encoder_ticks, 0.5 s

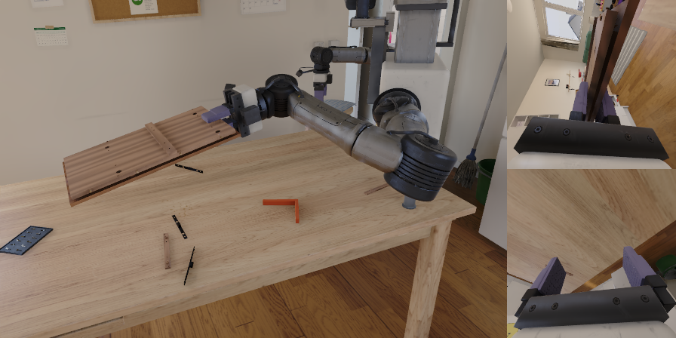R joints 136 88 -126 133 98 -97 45, 329 -401 290, 0 0 -100, 0 -100 0, 94. L joints 66 99 -46 126 30 -77 -17, 423 597 500, 71 68 -17, -12 -12 -99, 16. Torso joints 468. Base. Camera 104 1318 763, 28 -86 -43, -96 -29 -4
3596,3046,620,3560,3167,949,2559,94,2801,3177,1526,3476,2385,1173,1854,16,468,0,0,2048

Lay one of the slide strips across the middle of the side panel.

3596,3048,620,3561,3167,949,2560,94,2800,3179,1522,3479,2370,1178,1862,0,468,-7,9,2080
